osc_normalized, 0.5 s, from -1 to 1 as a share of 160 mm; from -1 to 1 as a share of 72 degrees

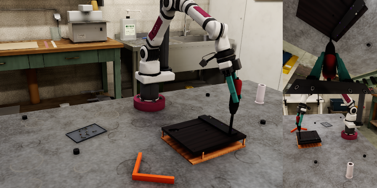R 515 109 211, 31 21 -93, -57 82 0, 34. Camera 1182 -538 537, -87 36 -34, 38 92 0

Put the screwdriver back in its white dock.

[0.003, -0.002, 0.052, -0.005, 0.001, 0.025, 0.99]
